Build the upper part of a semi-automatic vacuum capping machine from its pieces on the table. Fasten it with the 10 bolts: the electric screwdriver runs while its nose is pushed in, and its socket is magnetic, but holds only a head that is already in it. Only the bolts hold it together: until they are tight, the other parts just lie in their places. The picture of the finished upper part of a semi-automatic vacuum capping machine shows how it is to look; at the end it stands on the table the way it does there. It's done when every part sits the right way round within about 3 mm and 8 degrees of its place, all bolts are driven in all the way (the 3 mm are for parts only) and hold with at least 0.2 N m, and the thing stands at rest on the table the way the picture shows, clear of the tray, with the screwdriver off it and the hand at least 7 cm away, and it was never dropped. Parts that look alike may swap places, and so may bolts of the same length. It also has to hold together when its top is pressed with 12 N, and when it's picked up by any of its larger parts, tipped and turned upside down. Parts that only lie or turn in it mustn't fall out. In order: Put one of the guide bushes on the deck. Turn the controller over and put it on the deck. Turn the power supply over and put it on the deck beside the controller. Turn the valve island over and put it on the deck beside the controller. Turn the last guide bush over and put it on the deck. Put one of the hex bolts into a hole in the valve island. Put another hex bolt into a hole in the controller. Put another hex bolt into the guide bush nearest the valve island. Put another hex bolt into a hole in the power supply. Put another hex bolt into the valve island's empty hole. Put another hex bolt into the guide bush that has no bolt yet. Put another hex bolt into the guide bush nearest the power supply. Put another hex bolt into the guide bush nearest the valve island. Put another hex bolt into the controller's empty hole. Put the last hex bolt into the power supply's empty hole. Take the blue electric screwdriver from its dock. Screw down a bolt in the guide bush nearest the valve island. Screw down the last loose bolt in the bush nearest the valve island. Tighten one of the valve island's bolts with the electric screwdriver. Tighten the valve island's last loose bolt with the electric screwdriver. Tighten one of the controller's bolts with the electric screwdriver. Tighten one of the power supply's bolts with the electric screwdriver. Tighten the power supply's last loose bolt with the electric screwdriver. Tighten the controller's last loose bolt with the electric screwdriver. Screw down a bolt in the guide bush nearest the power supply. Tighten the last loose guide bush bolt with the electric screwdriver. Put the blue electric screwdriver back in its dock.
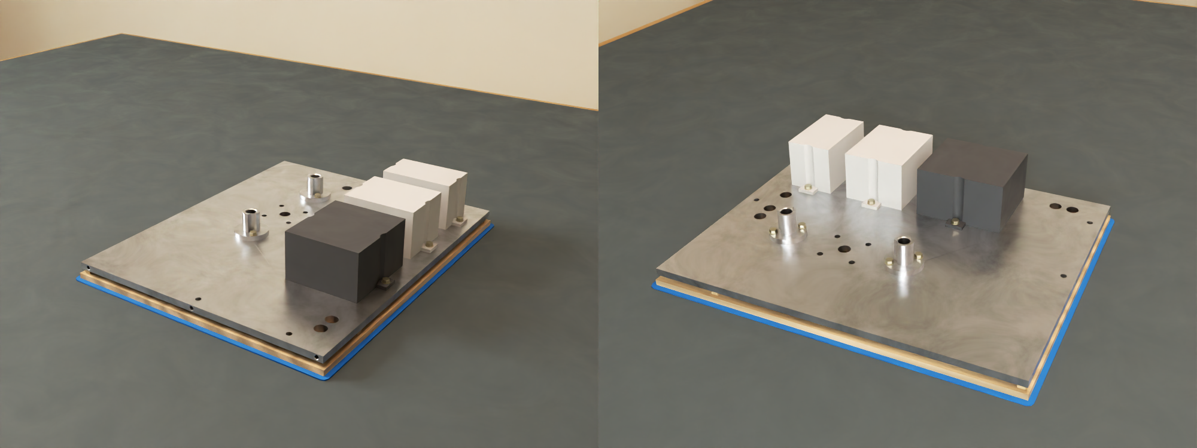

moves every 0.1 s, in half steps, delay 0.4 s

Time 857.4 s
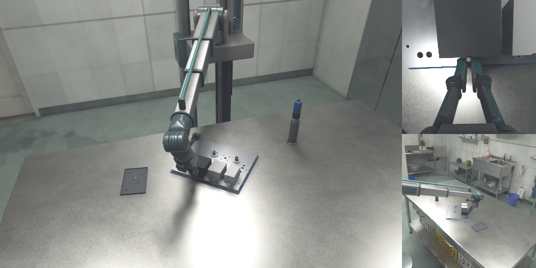C535 R484696472519591537589500455006e477641475

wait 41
R500502500
R502506499504498499500
R504508499
hold
hold
hold
hold
hold
hold
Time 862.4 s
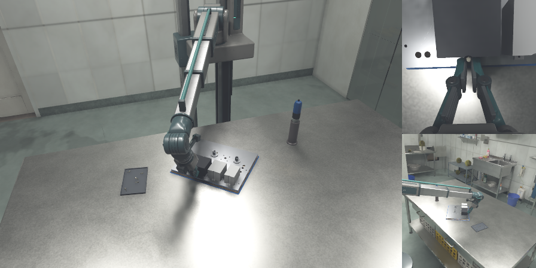C535 R484697472519590539590500456006e477642474

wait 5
R500504500
R500508500
R500512500
R500512500
hold
hold
hold
hold
